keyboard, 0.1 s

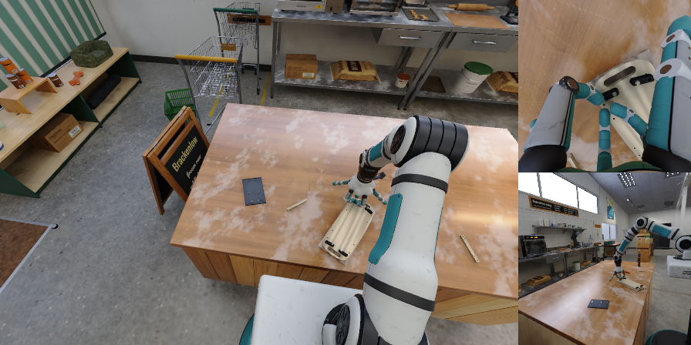R 429 865 530, 8 100 -6, -54 -1 -84, 16, tips 0 -16 132, 111 -36 131, 10 13 132, -10 13 133, -110 -35 132. Base. Camera 900, 0 78 62, 100 0 0

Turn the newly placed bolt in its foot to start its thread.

> f2
